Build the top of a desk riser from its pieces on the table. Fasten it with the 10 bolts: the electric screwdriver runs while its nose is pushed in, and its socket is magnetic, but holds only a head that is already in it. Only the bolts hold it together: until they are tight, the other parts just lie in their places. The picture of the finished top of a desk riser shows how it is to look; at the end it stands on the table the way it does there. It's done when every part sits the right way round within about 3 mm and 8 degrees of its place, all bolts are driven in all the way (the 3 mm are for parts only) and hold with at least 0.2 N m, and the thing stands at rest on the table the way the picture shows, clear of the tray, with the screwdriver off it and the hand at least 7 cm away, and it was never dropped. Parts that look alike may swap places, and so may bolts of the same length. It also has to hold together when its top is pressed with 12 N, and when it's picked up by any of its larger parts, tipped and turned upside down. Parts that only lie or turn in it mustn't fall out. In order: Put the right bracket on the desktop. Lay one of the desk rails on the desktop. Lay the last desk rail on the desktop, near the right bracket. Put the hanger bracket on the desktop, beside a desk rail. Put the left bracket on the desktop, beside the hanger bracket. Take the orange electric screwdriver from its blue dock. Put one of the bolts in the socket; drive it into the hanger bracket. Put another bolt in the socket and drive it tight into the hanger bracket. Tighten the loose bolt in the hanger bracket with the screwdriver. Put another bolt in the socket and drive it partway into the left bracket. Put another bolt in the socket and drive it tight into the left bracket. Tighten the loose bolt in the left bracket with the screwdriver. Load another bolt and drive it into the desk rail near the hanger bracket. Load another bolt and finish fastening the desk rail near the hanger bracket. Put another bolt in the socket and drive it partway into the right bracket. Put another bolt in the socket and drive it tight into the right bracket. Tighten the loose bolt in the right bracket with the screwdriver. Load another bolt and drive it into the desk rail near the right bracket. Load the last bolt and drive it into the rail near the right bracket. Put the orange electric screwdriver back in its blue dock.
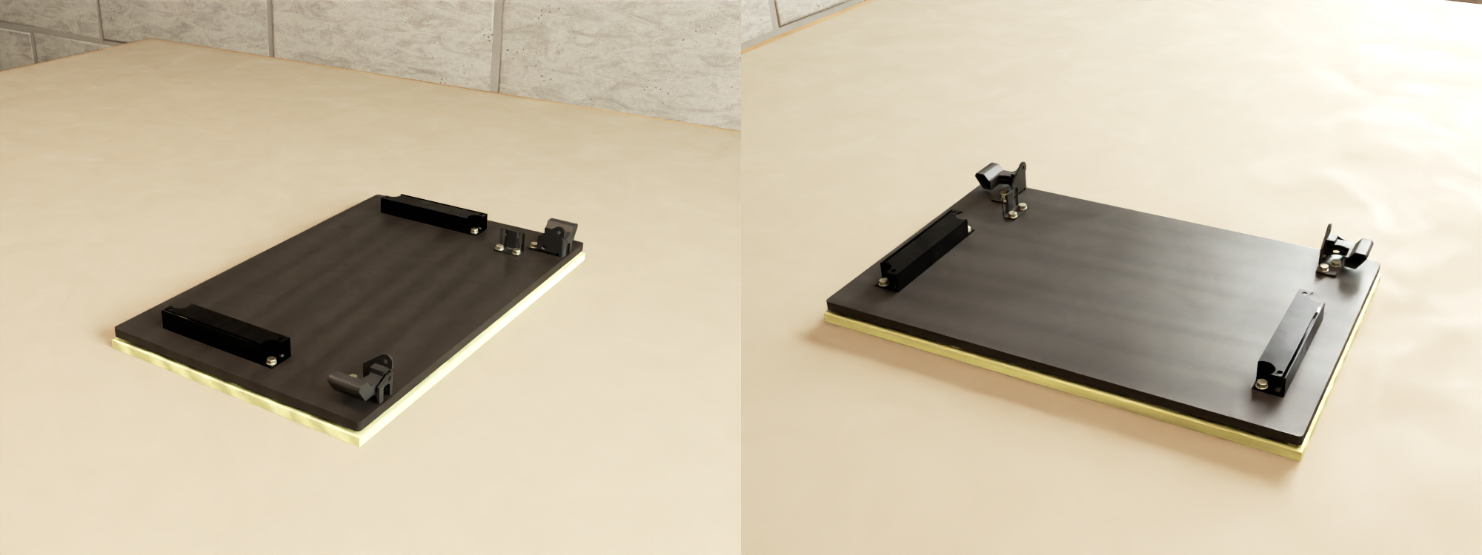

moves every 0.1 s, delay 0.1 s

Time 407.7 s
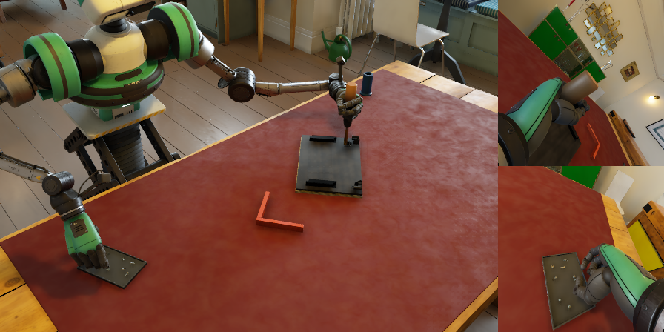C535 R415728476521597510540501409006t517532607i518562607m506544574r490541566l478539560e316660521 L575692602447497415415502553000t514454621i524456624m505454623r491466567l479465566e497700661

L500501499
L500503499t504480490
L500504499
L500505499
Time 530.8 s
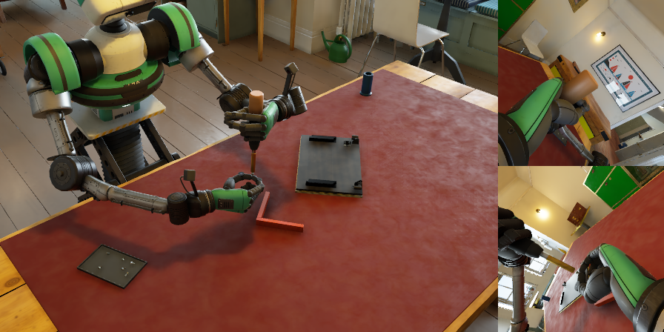C535 R507697523551495586586508449000t517538606i519551607m507543570r490541562l479540556e386700530 L492652519402494480480501598000t514453621i523456623m505454623r491466566l479464566e494693618

R499498500
R499498501
hold
R500498500
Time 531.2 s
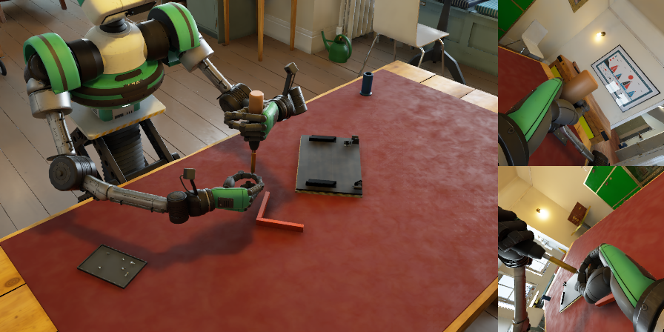C535 R507696523551495586586508450000t517538606i519551608m507543570r490541562l479540556e385700530 L492652519402494480480501598000t514453621i523456623m505454623r491466566l479464566e494693618

hold
hold
hold
R500498501
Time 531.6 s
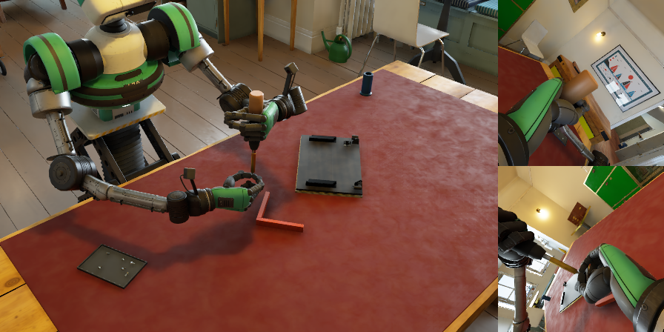C535 R507696523551495586586508450000t517538606i519551608m507543570r490541562l479540556e386700529 L492652519402494480480501598000t514453621i523456623m505454623r491466566l479464566e494693618

hold
R499498500
R499498500
hold
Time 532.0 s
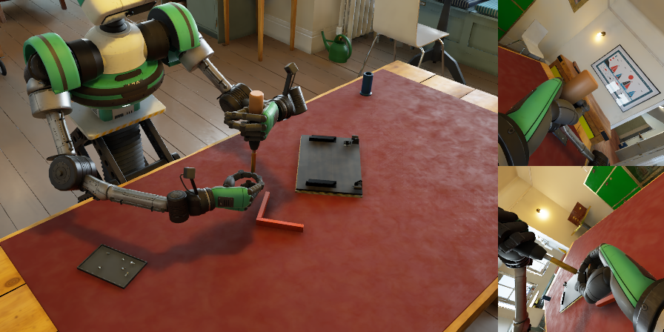C535 R507696523551495586586508450000t517538606i519551608m507543570r490541562l479540556e386700529 L492652519402494480480501598000t514453621i523456623m505454623r491466566l479464566e495693618

hold
R499498500
hold
R500498501
hold
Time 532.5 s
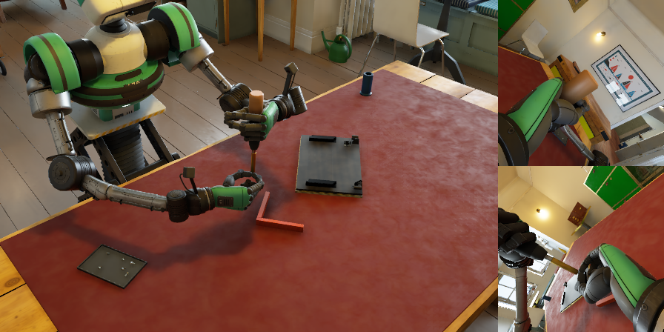C535 R507695523551495586586508450000t517538606i519552608m507543570r490541562l479540556e385700529 L492652519402494480480501598000t514453621i523456623m505454623r491466566l479464566e495693618

hold
R500500500
R499503500
R499505500
